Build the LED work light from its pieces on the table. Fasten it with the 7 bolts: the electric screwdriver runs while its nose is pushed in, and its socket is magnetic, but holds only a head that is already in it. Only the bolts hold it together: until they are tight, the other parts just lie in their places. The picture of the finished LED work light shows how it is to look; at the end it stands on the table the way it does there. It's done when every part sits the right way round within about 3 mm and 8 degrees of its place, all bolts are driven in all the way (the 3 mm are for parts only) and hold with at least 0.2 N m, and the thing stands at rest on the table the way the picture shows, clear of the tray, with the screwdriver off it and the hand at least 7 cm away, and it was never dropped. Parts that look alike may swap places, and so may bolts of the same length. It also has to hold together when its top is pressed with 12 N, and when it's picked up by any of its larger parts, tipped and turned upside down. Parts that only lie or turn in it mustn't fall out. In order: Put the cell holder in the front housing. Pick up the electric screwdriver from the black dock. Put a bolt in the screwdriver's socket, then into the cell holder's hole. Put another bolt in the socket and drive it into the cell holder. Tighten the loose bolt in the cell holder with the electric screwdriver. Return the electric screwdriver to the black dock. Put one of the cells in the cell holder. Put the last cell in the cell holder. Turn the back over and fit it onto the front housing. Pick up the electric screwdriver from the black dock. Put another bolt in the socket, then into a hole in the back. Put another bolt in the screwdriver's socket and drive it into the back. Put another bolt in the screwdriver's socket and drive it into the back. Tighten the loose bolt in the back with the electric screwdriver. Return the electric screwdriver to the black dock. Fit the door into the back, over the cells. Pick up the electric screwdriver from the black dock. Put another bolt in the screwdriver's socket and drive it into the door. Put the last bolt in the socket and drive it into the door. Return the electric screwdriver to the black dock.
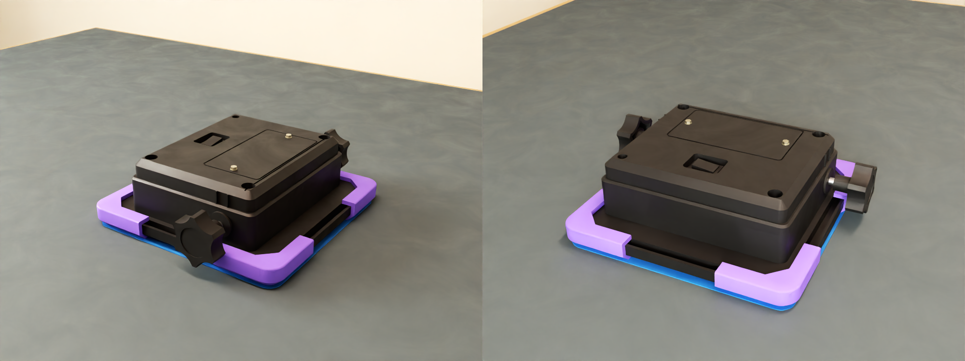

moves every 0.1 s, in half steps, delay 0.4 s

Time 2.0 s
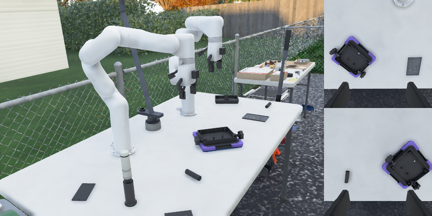C519 R524595565500600500561500580089e417532561 L571580635500600500561499579089e539534734

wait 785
R500500494500502500500 L500500500501498502500
R501500485500506500500 L501500497503496503500
R504500463500516500500 L504502492508488510500
R506504443500528500495 L504506488510480518497
R506510416500540500500 L509510484515472525500
R505514401500546500493 L511512482516466528495
R503520394500550500500 L510516480515464533505
R497530396500554500497 L510518480514462535500
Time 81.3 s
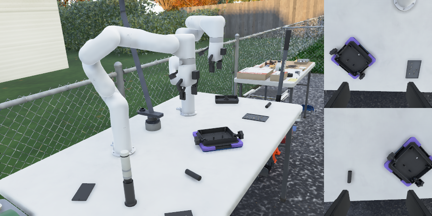C519 R525595558500600500569500572089e418531562 L571581633493600504554500584089e539532729

R490540394500554500500 L510522480511462539500
R485544398499552498500 L508524479509462539496
R482548396498554501497 L510526478507462540500
R484548402498552501495 L507528477504462539500
R483550404500552500500 L510526478501462540500
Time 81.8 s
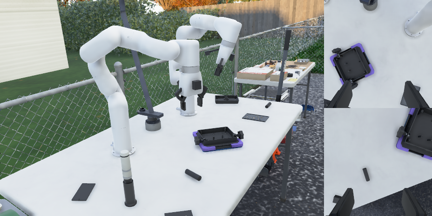C519 R525600534499600500592500539079e423530564 L574584629466594510528500596084e541529715

R480550403499552498497 L510526478498462539496
R477552406499552498500 L510528478494462538500
R475556405497554499500 L511530477492460539500
R472554404497554499500 L513530477490460539497
R470554404500554500496 L513534475487460538494
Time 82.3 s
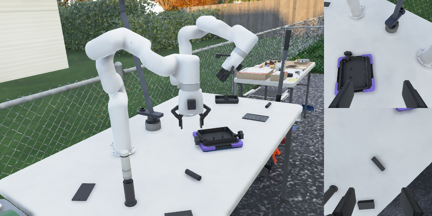C519 R521613508499600501600501493073e433529566 L576591623435576497495500600078e544529701

R469552407500552500500 L512538473485462537500
R471554406497552499500 L513542470482462535500
R467554412497552499500e579534472 L515546468480462534500
R460560410500554500500 L523552463478458535496
R456556411499552498500 L525558456477462531500
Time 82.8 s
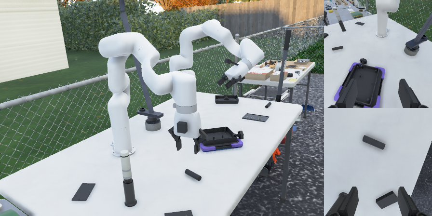C519 R514627483499600501585501447067e451531564 L578598616420549466461501592070e548530695

R454556412497552499503 L526564451477464527500
R452552413497552499500 L528562451478466524500
R455546416500550500500 L525550456481472519500
R453536423500546500495 L518534466487482511500e522532453
R460532437499538498500 L512522479492490507500
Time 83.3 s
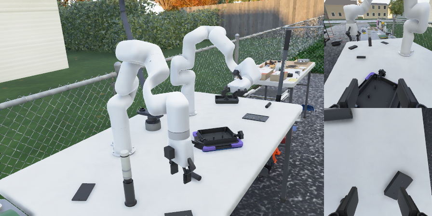C519 R504641460500600500551501414067e471540555 L584611606427518434433500574066e553534684

R473520458497526499500 L505506490495494504500
R484512476498516501506e508518485
R495504491500506500500
L500500500
hold
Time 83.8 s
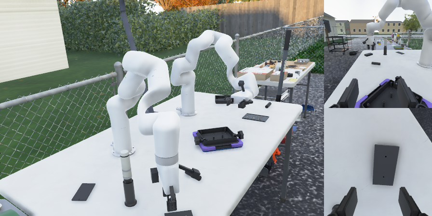C519 R493651441500600500514500401066e478552540 L589621598438501421421500562066e561542670

R503500501 L500500500
hold
hold
hold
hold
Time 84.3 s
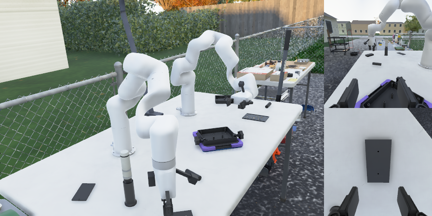C519 R492652439500600501509501400065e479554538 L589621598439500421421500561066e561542670

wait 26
R500506500
R500514500
R501528502499500498500
R502540499
R502548499
R502546499
R499536498
R497524499
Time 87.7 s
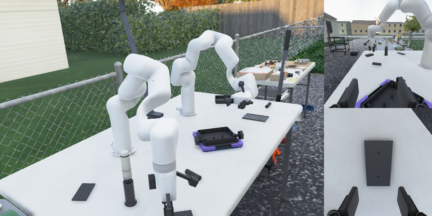C519 R492656439500600500510500400065e480555537 L589621598439500421421500561066e561542670

R503514501
hold
R498504501
hold
hold
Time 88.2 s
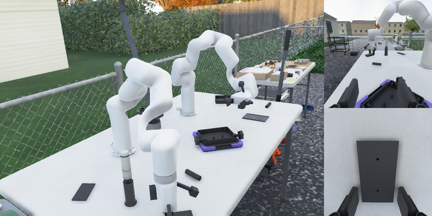C519 R492665439501600500510500400065e481559534 L589621598439500421421500561066e561542670

R500500500500500500460
R500500500500500500460
R500500500500500500460
R500500500500500500460
R500500500500500500460
R500500500500500500490
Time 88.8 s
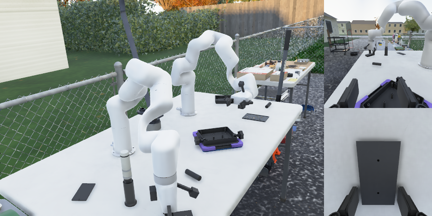C519 R492666439501600500509500400063e481559534 L589621598439500421421500561066e561542670

R500500500500500500490
R500500500500500500490
hold
hold
hold
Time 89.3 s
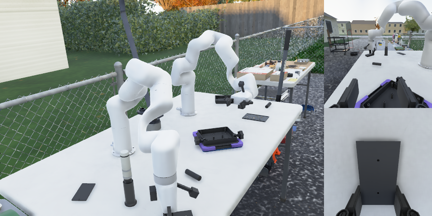C519 R492666439501600500509500400050e481559534 L589621598439500421421500561066e561542670

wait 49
R500498500
R500496500
R503488501e504498507 L497498499
R504478507500496500500 L495498497
R512470517500488500500 L494496496
R520464534500476500500 L494496494
R534462552501464497500 L493494492
R545464572504456492500 L491496492
R553464584507456483500 L494494494
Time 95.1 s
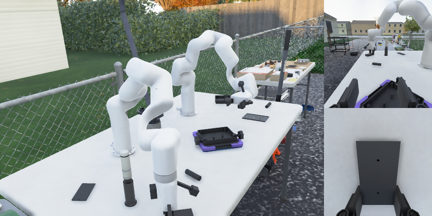C519 R493664439501600500510500401050e482559535 L589621597439500421421500561066e561542670

R555464589514464472500e456452533 L496492493
R556464593521470461500 L496492493
R559464596527476455500 L493494492
R559466596530482452500 L494494494
R559466596533484453500 L493492492
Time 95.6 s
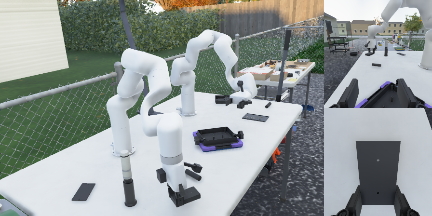C519 R502654454507600503541500409050e476547545 L587620596439500421421500561066e559541671

R559466596534486455500 L495492491
R559464596534486457500 L495492491
R557464595535488459500 L496492493
R557460597534488461500e500500500 L496492493
R557458597530488465500 L494494494
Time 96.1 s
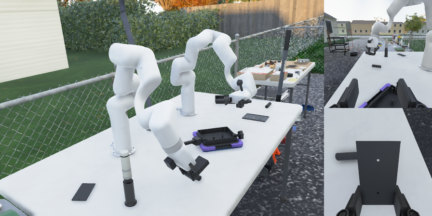C519 R516646479539588528559500419050e464539549 L586618594439500421421500561066e558540672

R553462596529488467500 L494494494
R551466597528490472500 L494494494
R552468594527492474500 L494492494
R555468596524490477500 L496492493
R555470596523492480500 L496492493
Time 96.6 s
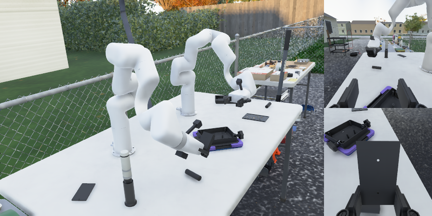C519 R531636504559559555568500427050e461537550 L584616592439500421421500561066e557539673

R557470595521492480500 L496494493
R556472591520494483500 L496494493
R556476593518494484500 L494494494
R558480599516494486500 L493492492
R558482599515496487500 L493494492
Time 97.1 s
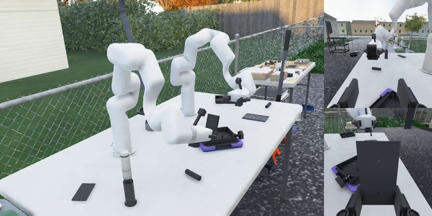C519 R545628529564531571574500433050e462537551 L583614590439500421421500561066e556538674

R557486595513498489500 L493494492
R552494594514496491500 L496496493
R546498582510496492500 L496498493
R533500556506500494500 L496500495
R521502533505500496500 L495500497
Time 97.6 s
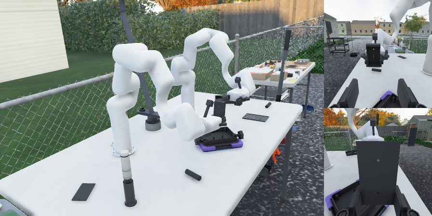C519 R560621553562511577578500437050e466538554 L581612588439500421421500561066e554537675

R510502518
R504502505
R501500502
hold
hold
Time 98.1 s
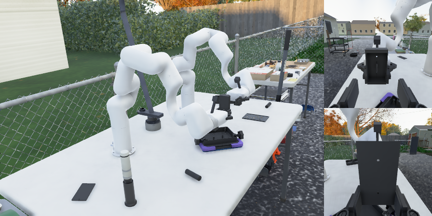C519 R570621572561501580580500439050e471540557 L580612587439500421421500561066e554537675

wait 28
L499500496
L494500489
L484502476
L473502463501500502500
L470502459499500503500
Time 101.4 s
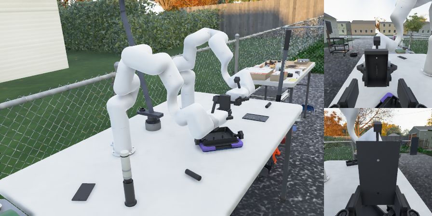C519 R570621573560500580580500440050e472540557 L580612587439500421421500561066e554537675

L473500463
L482500472
L487498479
L490502489
L494500494
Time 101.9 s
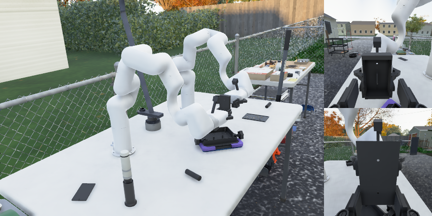C519 R570621573560500580580500440050e472540557 L575612579439499421421499561066e553538673

hold
hold
L500500500500500500460
L500500500500500500460
L500500500500500500460
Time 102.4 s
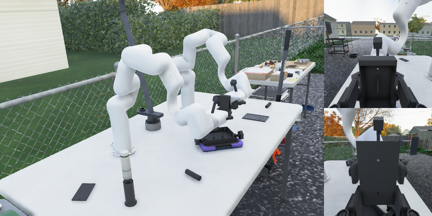C519 R570621573561500580580500439050e472540557 L572612575439499421421499561066e552538672

L500500500500500500460
L500500500500500500460
L500500500500500500490
L500500500500500500490
L500500500500500500490
hold
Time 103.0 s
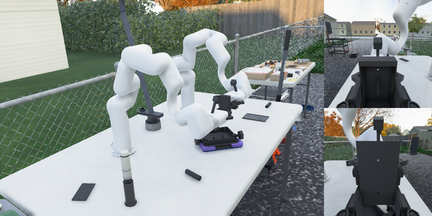C519 R570621573560500580580500440050e472540557 L572612575439499421421499561051e552538672

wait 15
R500500500500500500514
R500500500500500500513
hold
hold
hold
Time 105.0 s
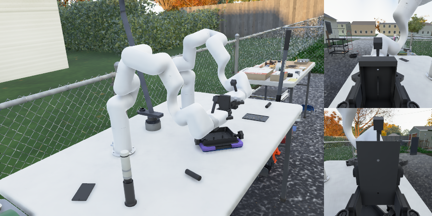C519 R570621573560500580580500440050e472540557 L572612575439499421421499561050e552538672

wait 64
R499500498
R496500495 L501500502
R489500487 L504500505
R479500473 L507500508
R468500460e492498496 L510500511
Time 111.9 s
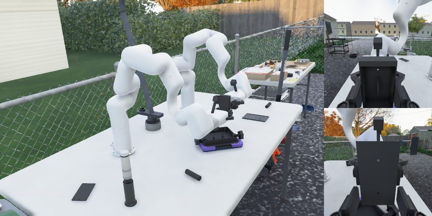C519 R570621573560500580580500440063e472540557 L572612575439499421421499561050e552538672

R460498448500502500500 L511500515
R454494444496504501500 L511502515504502499500
R448488437490508508500 L509504514508504493500
R441482437485514513500 L503506509515506487500
R435474437479522520500 L498512507525508479500
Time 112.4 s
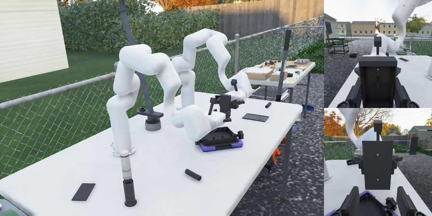C519 R565621566561500579579500439063e471540556 L573612577439499421421499561050e552538673

R427472432475528527500 L491520503533512472500
R424468430472530530500 L490524501537514467500
R422474429472532535503 L491526503538514462500
R422476429474532536503 L491526503538514462500
R418476424477534537503 L492526503539516460500
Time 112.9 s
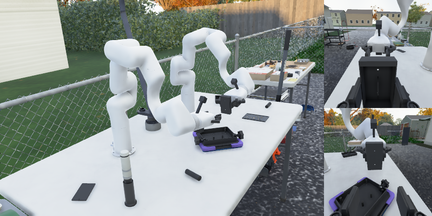C519 R550616550570516570570500429063e457533559 L574614580436515425424499565050e551536676

R418478426477532539497 L493530504539516458500
R418478426480532540500 L493530504536516456500
R420478430482532542500 L495532504534514457500e477500493
R417480428485532543500 L492532503534514457500
R421484434489530544500 L492534503534514457500
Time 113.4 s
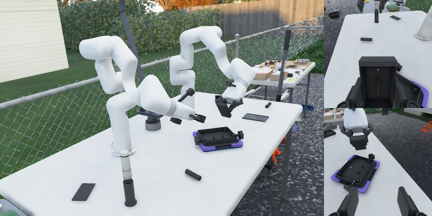C519 R530610531576551541547501412066e425529576 L572621581440558446433499574050e546533681

R417486428492532545500 L492534501534516455500
R415486427492532545500 L490536501531516454500
R412488424494532546503 L491540503527518453500
R415492427498532545500 L489544504524522458500
R412494426502534546500 L485552505520528464500
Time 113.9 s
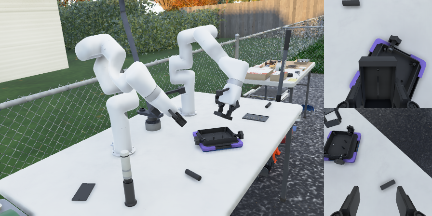C519 R509605513560579513520501402062e416533592 L571629582463589474443499582050e541533680

R414496425504534545500 L484560503515536474500
R419500428507532540495 L484562503508540485500
R417504427508536537500 L480558503504538492500
R418508430508540531500 L482544502501530496500
R420512430507544521505 L486530503499520498500
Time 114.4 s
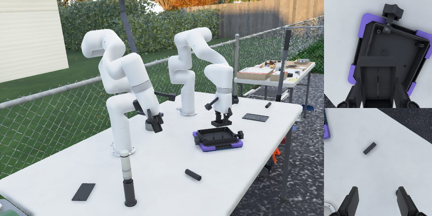C519 R486603494527596498490501401065e424532593 L569640582495600498460500592050e535535674

R429516437504542513500 L492516501500510500500
R437518445503538508500
R454518458501530502500
R470514472500520500500
R485506486500510500500
